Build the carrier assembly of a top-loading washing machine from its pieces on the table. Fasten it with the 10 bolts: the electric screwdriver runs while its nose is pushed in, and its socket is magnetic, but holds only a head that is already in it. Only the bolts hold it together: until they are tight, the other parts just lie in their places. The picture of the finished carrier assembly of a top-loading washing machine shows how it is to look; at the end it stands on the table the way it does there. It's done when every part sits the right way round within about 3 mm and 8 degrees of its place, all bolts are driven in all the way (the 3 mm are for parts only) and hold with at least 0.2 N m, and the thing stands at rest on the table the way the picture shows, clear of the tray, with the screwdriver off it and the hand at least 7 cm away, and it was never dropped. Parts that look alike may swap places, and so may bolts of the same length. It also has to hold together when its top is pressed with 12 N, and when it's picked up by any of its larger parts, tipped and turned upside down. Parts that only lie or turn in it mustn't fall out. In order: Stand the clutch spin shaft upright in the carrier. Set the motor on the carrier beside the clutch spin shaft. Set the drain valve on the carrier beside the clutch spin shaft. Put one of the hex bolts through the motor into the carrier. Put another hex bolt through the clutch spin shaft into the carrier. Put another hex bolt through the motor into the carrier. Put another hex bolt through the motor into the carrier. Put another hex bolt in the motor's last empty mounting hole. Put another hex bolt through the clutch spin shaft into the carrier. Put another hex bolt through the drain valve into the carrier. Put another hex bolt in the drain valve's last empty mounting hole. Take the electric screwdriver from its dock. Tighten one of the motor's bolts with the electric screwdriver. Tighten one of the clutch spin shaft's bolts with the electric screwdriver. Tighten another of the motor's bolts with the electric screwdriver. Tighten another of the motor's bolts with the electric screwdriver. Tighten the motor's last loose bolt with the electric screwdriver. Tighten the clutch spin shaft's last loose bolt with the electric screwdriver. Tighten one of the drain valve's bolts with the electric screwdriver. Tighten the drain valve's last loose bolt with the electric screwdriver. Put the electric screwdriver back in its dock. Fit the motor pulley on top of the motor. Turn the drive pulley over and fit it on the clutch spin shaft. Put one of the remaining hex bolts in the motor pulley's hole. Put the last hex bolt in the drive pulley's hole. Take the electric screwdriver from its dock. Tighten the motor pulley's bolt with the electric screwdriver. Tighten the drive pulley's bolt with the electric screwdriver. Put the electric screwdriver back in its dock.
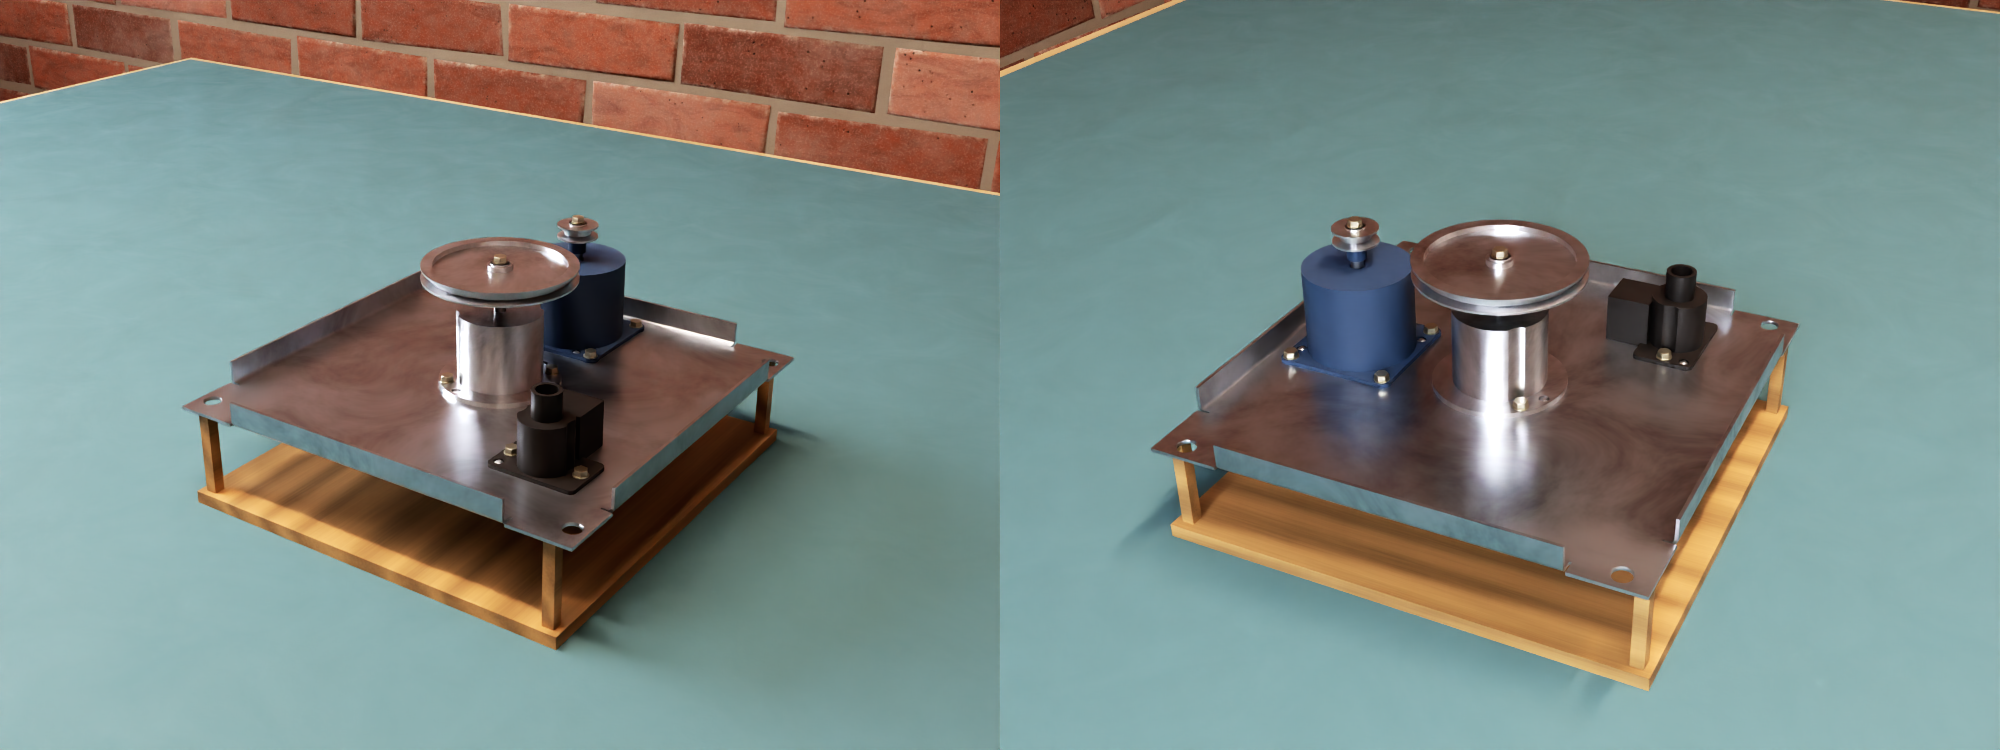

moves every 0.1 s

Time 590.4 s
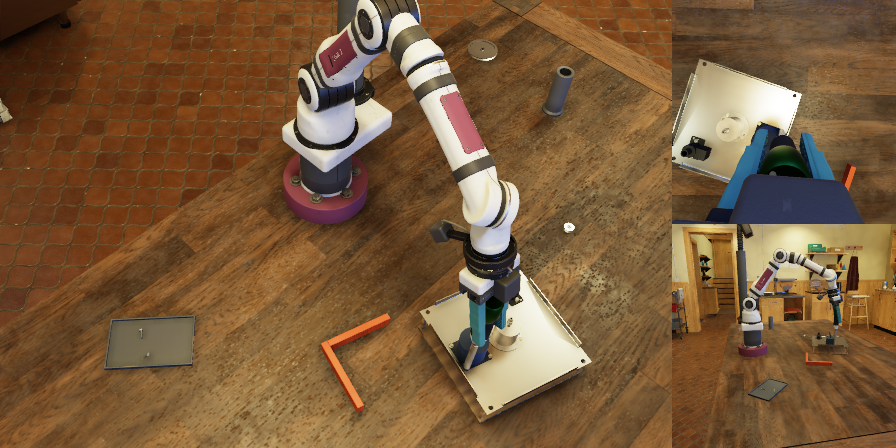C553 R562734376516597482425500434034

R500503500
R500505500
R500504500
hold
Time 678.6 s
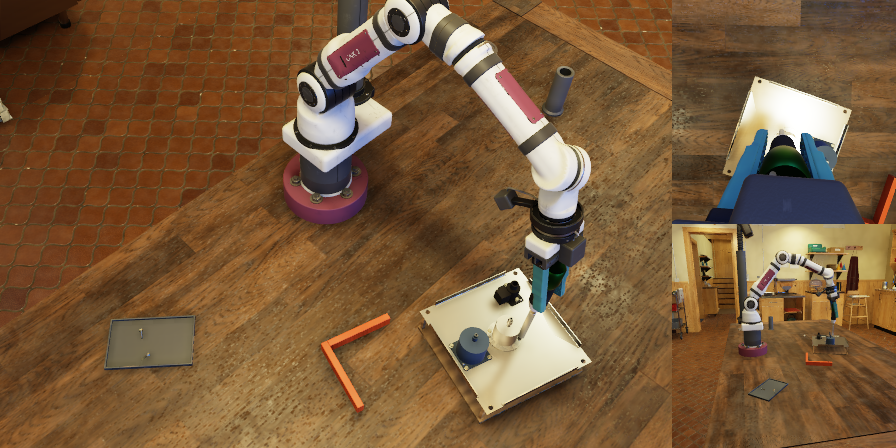C553 R586732389516597482425500434034

R500503500
R500502500
R500502501
R500502500
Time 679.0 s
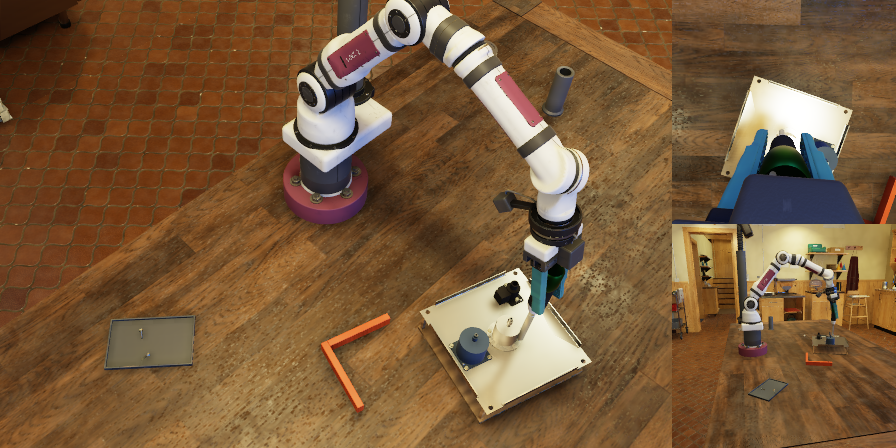C553 R586733389516597482425500434034

R500502500
R500503500
R500504500
hold
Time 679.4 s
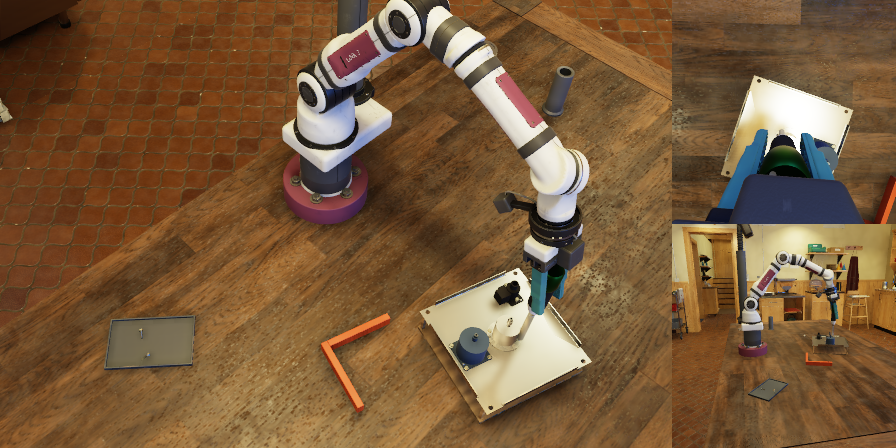C553 R586734389515597482425500434034

R500504500
R500504500500500499490
R499503500500500499490
R500503500500500500490
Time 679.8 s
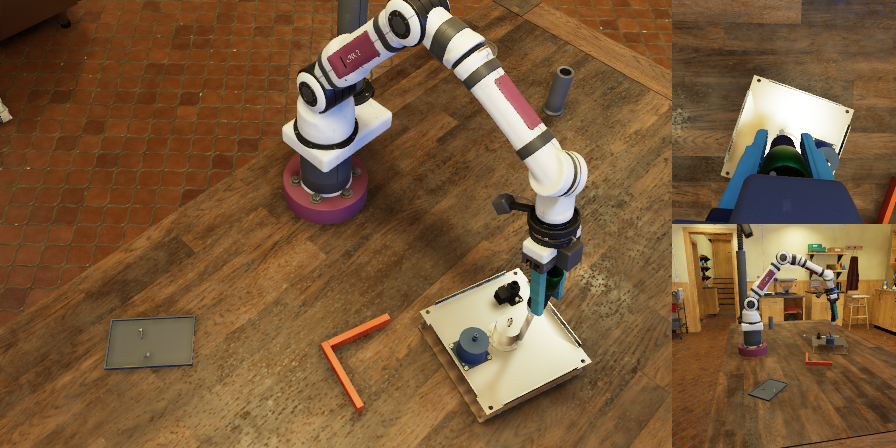C553 R585734389516597483425501434034

R500503500500500500490
hold
R500503500
hold
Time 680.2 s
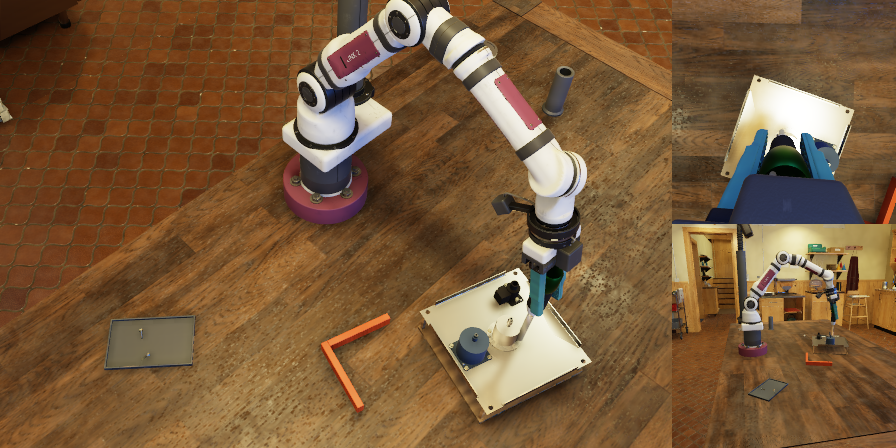C553 R585734389516597483425501434034

R500504500
hold
hold
hold
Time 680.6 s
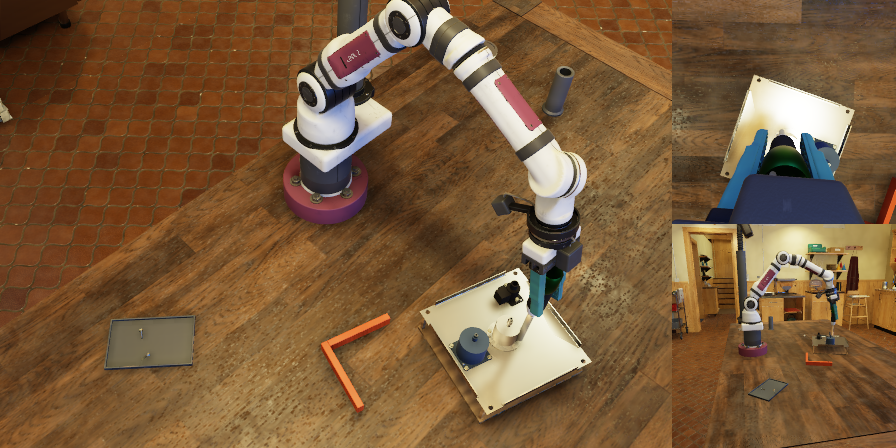C553 R585735389516597483425501434034

hold
R500504500
hold
hold
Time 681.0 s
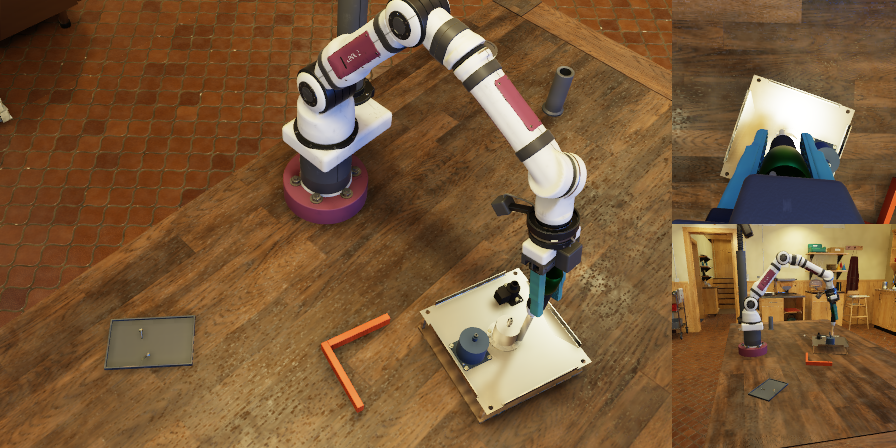C553 R585735389516597483425501434034

hold
hold
hold
R501504501
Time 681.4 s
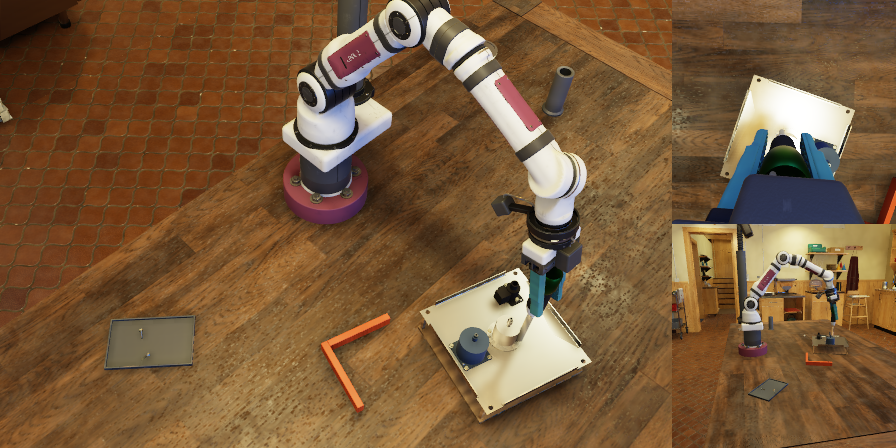C553 R585735389516597483425501434034

hold
hold
R500503500
hold
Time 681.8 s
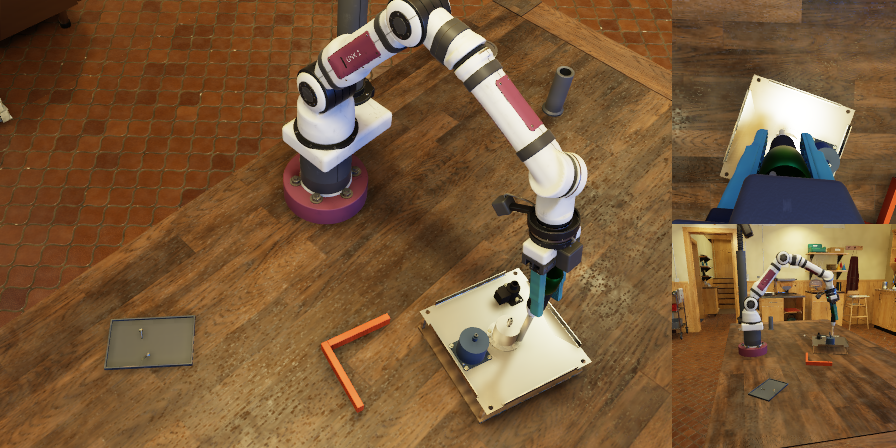C553 R586735389516597482425500434034

R500504500
hold
hold
R499503500
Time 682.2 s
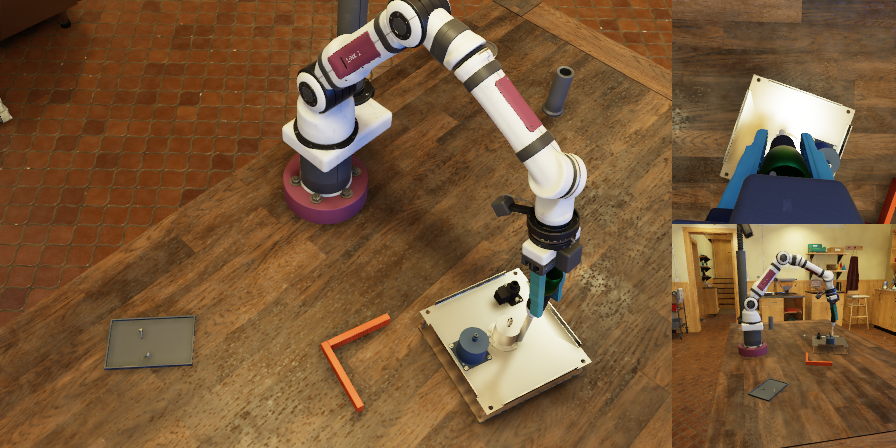C553 R586735389516597482425500434034

hold
hold
R500504501
hold
